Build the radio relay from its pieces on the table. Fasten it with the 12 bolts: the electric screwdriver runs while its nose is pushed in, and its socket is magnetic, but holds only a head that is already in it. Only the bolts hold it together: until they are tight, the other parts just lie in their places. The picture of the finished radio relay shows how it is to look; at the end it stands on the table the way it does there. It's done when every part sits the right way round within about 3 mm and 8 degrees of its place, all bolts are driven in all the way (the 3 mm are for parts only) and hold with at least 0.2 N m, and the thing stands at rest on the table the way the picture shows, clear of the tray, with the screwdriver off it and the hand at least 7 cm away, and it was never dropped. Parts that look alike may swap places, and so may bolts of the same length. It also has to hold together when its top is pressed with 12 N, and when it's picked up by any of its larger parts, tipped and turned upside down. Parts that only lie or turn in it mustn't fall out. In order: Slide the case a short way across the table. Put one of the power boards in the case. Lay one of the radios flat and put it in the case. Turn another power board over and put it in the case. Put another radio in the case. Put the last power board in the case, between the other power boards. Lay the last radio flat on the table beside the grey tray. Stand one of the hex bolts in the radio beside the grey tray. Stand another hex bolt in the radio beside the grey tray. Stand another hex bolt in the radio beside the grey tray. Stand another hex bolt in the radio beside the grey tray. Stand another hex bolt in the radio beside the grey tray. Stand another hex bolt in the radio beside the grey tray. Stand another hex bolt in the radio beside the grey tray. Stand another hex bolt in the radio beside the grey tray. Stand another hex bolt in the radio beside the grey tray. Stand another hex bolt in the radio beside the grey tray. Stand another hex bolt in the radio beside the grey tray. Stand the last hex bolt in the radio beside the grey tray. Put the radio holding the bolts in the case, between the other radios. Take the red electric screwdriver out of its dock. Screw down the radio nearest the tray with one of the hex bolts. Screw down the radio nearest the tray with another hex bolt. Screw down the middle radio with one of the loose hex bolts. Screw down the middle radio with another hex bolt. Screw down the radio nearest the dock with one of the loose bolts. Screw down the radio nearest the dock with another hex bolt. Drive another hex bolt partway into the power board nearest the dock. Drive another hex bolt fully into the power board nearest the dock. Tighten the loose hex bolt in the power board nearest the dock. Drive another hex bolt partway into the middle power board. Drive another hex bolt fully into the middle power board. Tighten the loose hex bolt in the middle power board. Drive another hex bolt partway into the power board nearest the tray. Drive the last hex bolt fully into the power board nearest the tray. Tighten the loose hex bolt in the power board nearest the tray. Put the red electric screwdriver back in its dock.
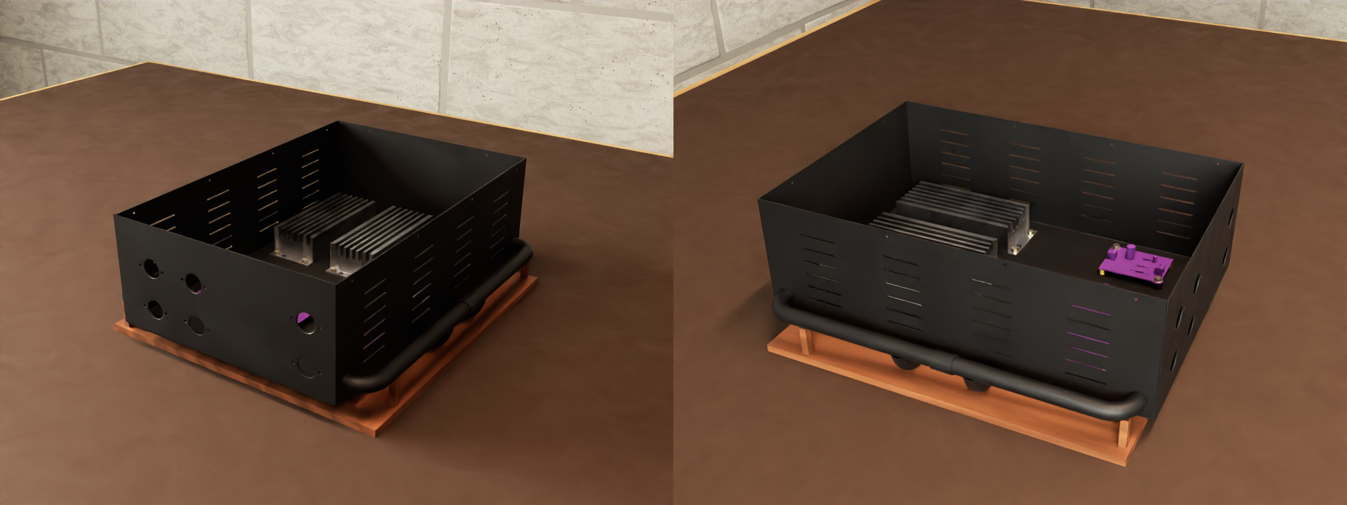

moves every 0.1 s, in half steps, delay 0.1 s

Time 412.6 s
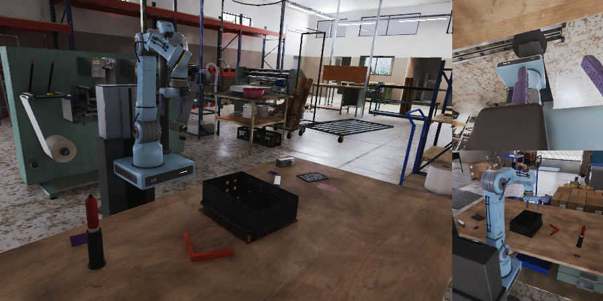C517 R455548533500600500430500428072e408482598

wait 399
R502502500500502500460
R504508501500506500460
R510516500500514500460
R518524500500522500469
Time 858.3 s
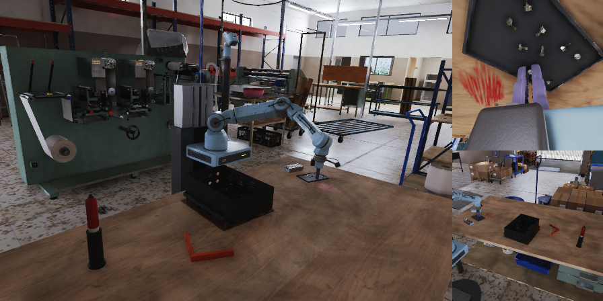C517 R627640611500600500527500596006e584556672

hold
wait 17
R500494500
R500484500
R493476507502494502500
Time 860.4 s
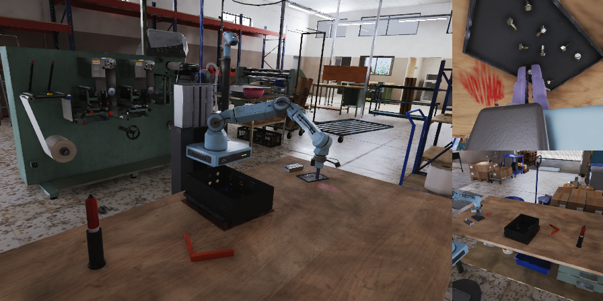C517 R627640611500600500527500596006e584555671

R482476521502486509500
R473480535502478513500
R464486546503472515500
R460492549502470519500
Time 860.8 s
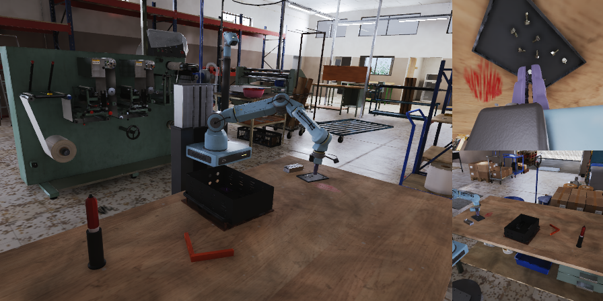C517 R623635615495600501517500599006e583550675

R458494547500468518500
R458494547500468518500
R458494545498470518500
R460494545498468520500
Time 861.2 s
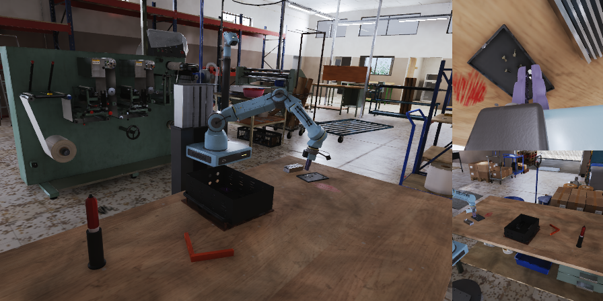C517 R614633625482598499493500600006e582543683

R461490543496468520500
R464492540495470517500
R463492544495470517500
R465494542495472517500
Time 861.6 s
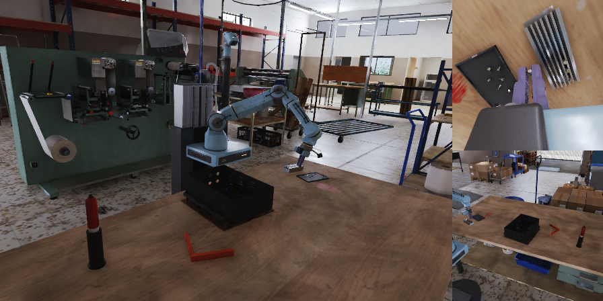C517 R606632635470595490470500595006e580539694

R471494533495476513500
R479500522496482509500
R487512512
R497518505500498502500
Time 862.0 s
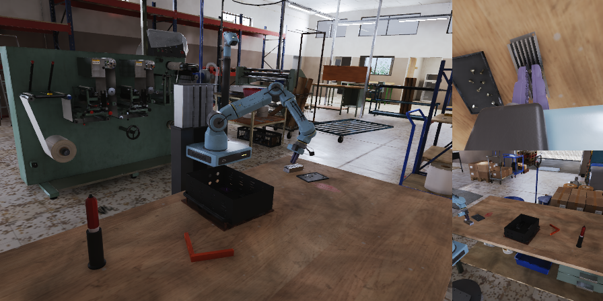C517 R599631642463591481453500588006e578536704

R500512502500500502500
R500506502
R500502500
hold
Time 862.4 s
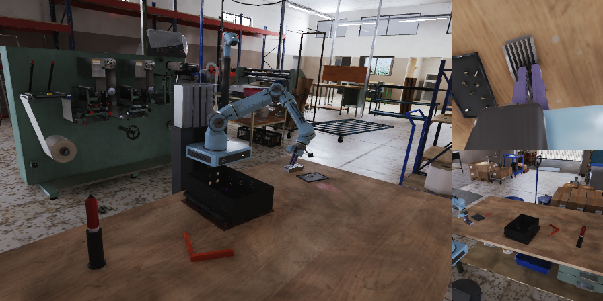C517 R599633643462590480452500588006e579538705

hold
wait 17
R498500502
R498500502498498498500
hold
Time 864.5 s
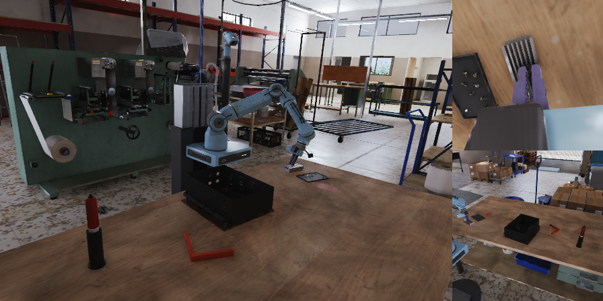C517 R598634643463591480452500588006e579538705

R500498500500500500500
hold
R500500500
hold
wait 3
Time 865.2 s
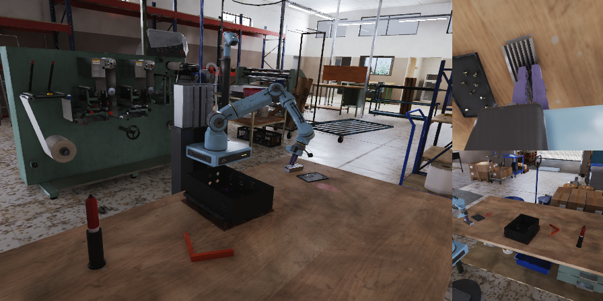C517 R598633643463591479452500588006e578538706

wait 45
R500500500500500500504
hold
hold
hold
R500494498
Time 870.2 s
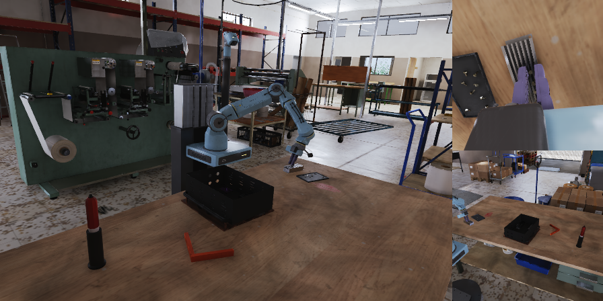C517 R598633643463591479452500588010e578538706

R503486496
R507482493500494498500
R513488488503484496500
R517496485505476493500
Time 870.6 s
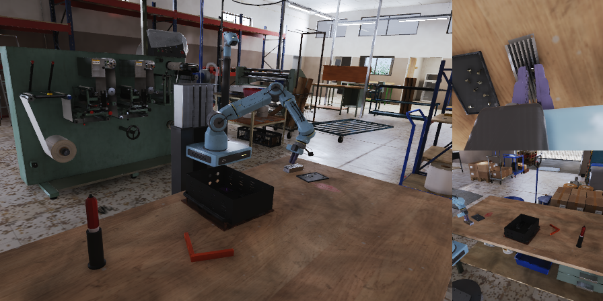C517 R599631642464591479450500587010e578536705

R524502482506472491500
R526504481508468491500
R526504481508468491500
R526504481508468491500
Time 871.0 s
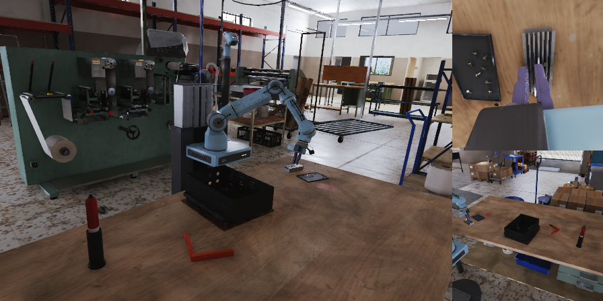C517 R604631639474594477433500574010e576533700

R526504483508466491500
R524504480510468492500
R526502481511468494500
R526502483511468494500
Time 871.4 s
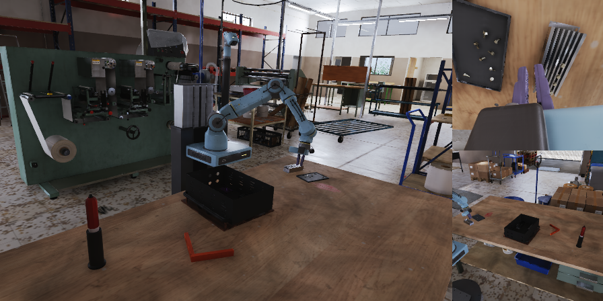C517 R609632634485596478417500556010e575530692

R525504485509466494500
R524504482509466496500
R524504482511468496500
R526502481513468496500
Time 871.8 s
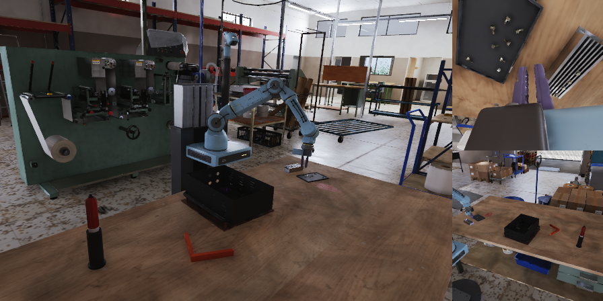C517 R615633631494598483406500533010e574529682

R524502482513468496500
R524504484511468498500
R524504484510468500500
R523504486512470500500
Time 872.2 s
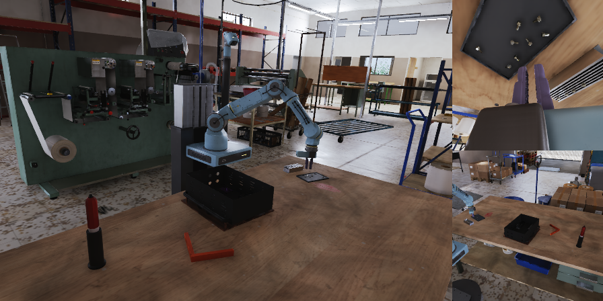C517 R621633627499600491400500509010e572530671

R519504485510472500500
R515502489506480499500
R511502494504486499500
R505500497504492501500
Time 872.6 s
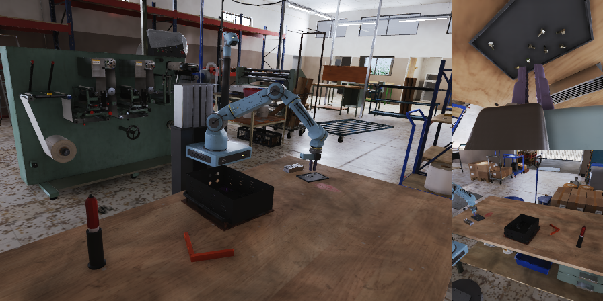C517 R625634624500600498401499489010e572534663

R502500498
hold
hold
hold
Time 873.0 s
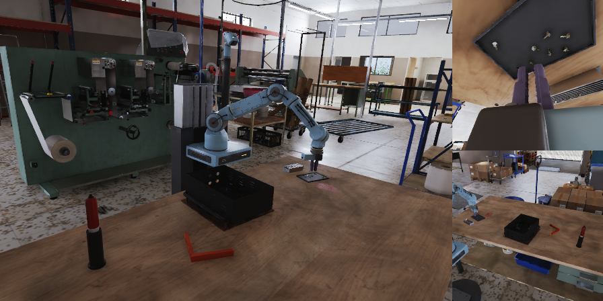C517 R626634623499600500401499485010e572535661

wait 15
R500502500
R500508500500498498500
R500516502500494498500
R498522502500492500500
R498522500500494500500
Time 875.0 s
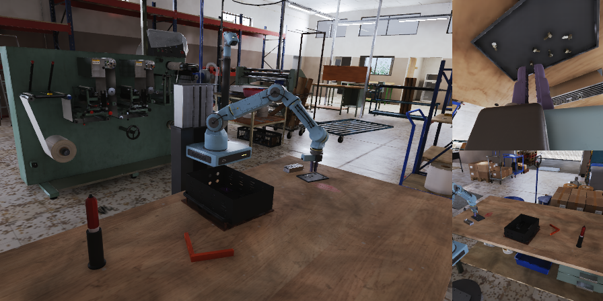C517 R626636624500600500401500483010e572535661

R500518500
R500512500500498500500
R500508500
R500506500
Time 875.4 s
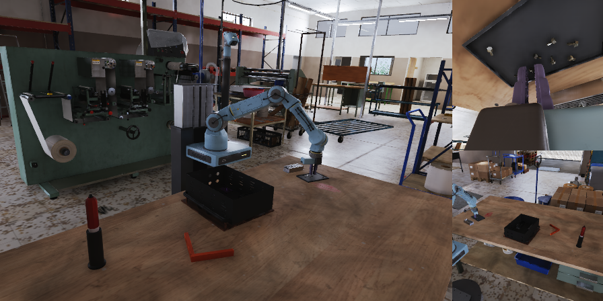C517 R626640624500600500402500480010e573537660

R500504500
R500502500500500500497
R500500500
hold
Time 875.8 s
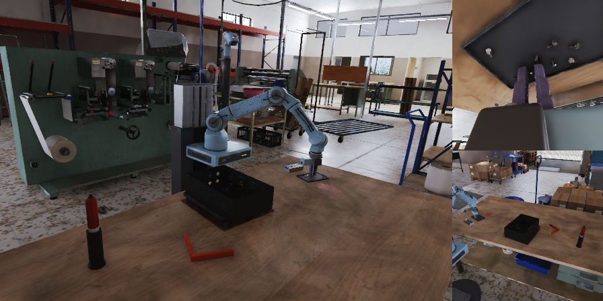C517 R626641624500600500402500480007e573538660

R500500500500500500497
hold
hold
hold
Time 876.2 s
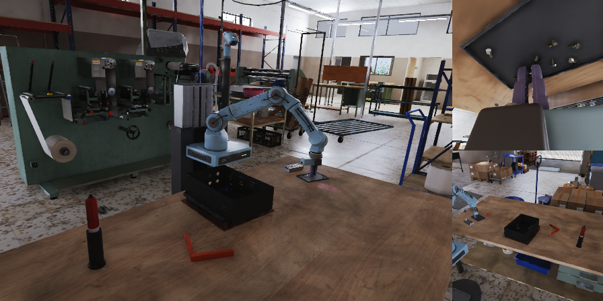C517 R626641624500600500402500480006e573538660

hold
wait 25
R500494500
R500484500
R498472502498504500500
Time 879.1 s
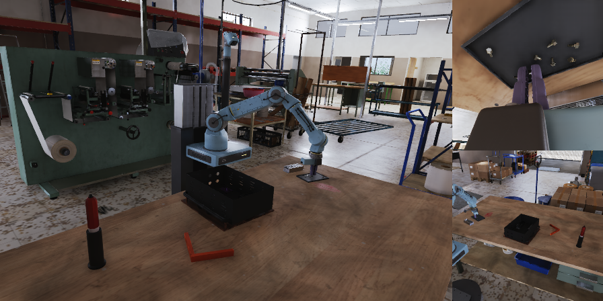C517 R626640624500600500402500480006e573538660

R493460505496512499500
R484464509492522498500
R477480514490528500500
R472494517490534500500
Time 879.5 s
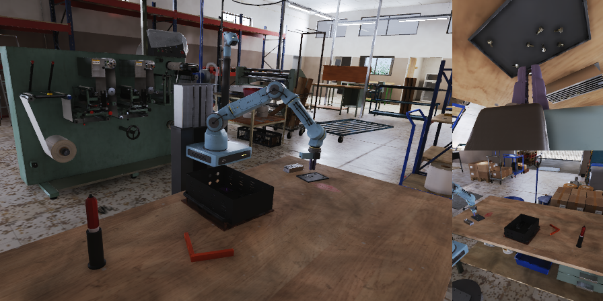C517 R623633625501600496400500492006e571532664

R473496515488536500500
R473498515487534502500
R472498517487534504500
R470498516487536504500
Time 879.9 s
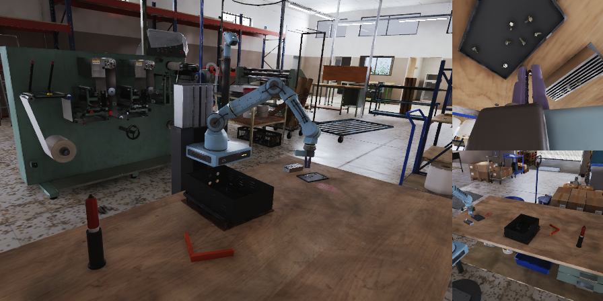C517 R617632629498599487402500518006e572528674

R468496516489536504500
R470498516489534504500
R470500516489534506500
R468500516489534506500
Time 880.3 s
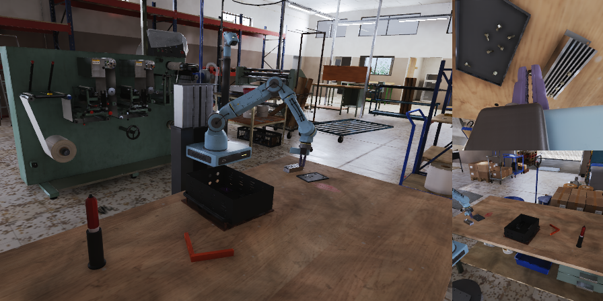C517 R610631632491597480410500543006e573527685

R468500516490536508500
R468498518490536508500
R470500518490534508500
R468498518490534508500
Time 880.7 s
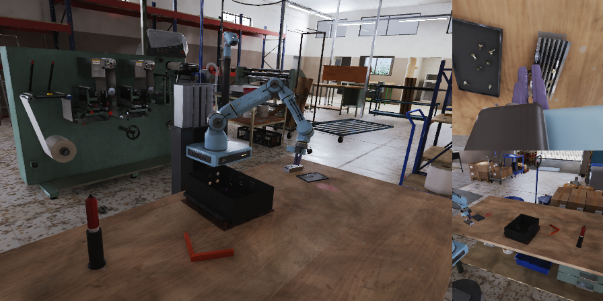C517 R603631636479595476425500566006e575530695

R470498518492534509500
R470500516494532509500
R475500515494528509500
R482502511496522507500
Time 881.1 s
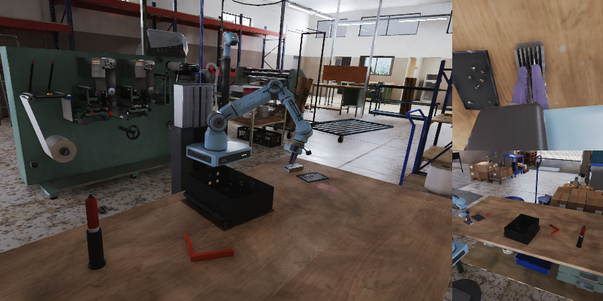C517 R597631640468592477443500582006e576533703

R491510506
R496514501500504502500
R498512500
R502508498
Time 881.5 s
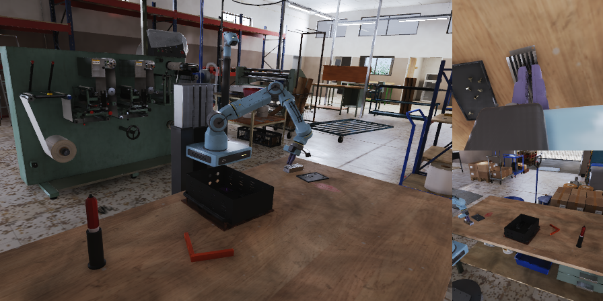C517 R595633641463591479450500587006e577536705

hold
R500500500
hold
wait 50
R500500500500500500504
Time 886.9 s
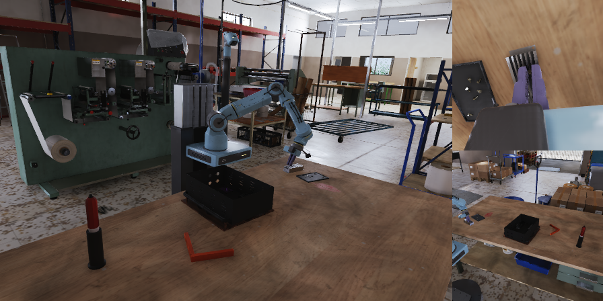C517 R595633641463591479450500587006e578536704

hold
hold
hold
R500496500
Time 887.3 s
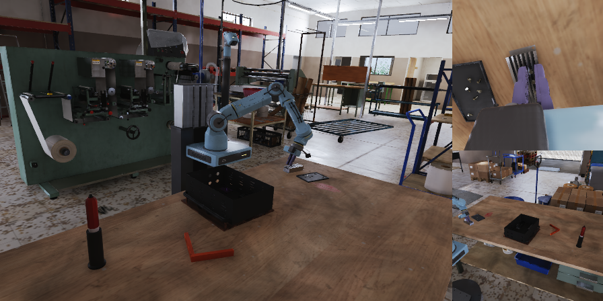C517 R595633641463591479450500587010e578536704

R502484498
R514480493500494498500
R530488482504484493500
R546498473508476489500
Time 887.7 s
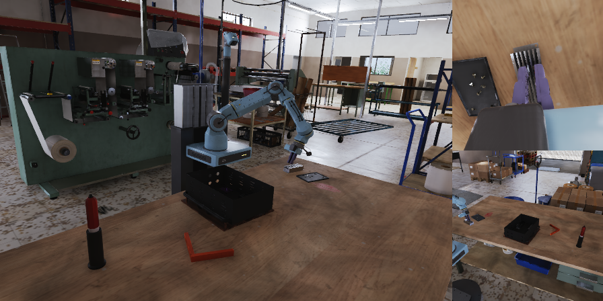C517 R597631639465591478447500585010e577535704

R553504468511470488500
R558508467511466488500
R558508467511466488500
R556508466513466488500
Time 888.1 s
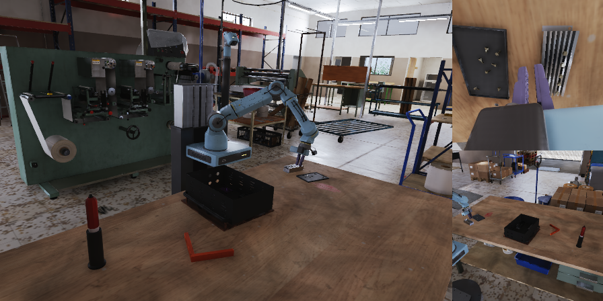C517 R609632632478595479429499570010e577534695

R554504466513468488500
R556504466513468488500
R558504467514466491500
R556506466516466493500
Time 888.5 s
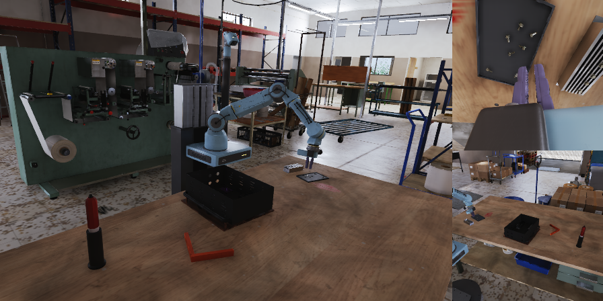C517 R621633625491598485414500551010e577535681

R553506468516468493500
R553506470516468493500
R548504473513470495500
R539504479511476496500
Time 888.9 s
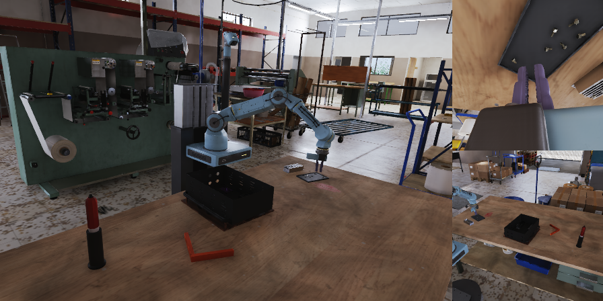C517 R633634618498600495404499528010e578542667

R527502487509484498500
R516498491505492497500
hold
hold
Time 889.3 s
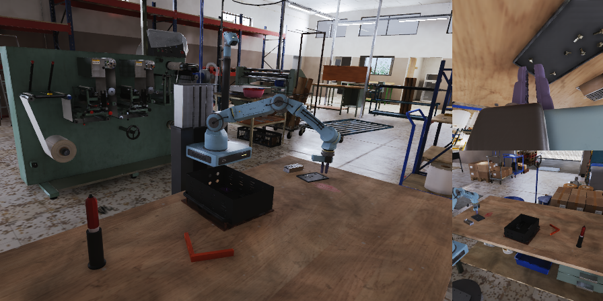C517 R638634615500600500402500518010e578548659

hold
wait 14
R500502500
R500506500500498502500
R500512502500494502500
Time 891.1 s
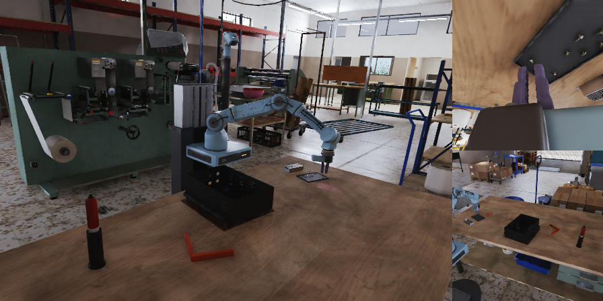C517 R638634615500600500402500518010e578548659

R500518502500492500500
R500524502502492500500
R500522502502494500500
R502516502
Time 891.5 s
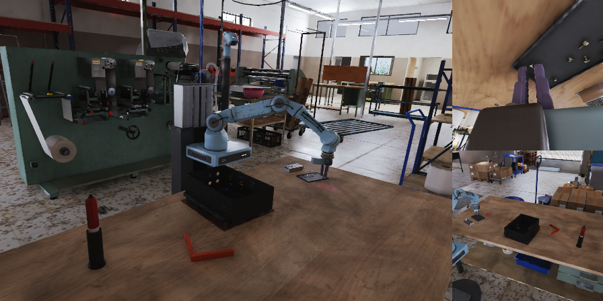C517 R638638616499600500401499512010e579551658

R500510500
R500508500
R500506500
R500502500500500500497
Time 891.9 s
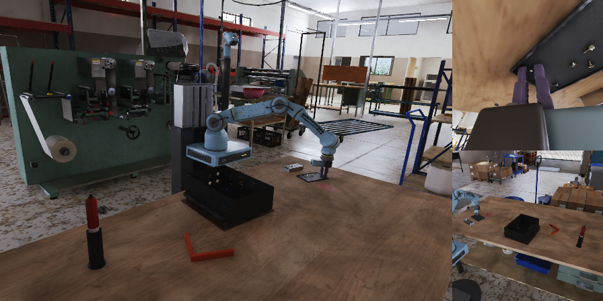C517 R638641616499600500401499512010e579552658

hold
hold
R500500500500500500497
hold
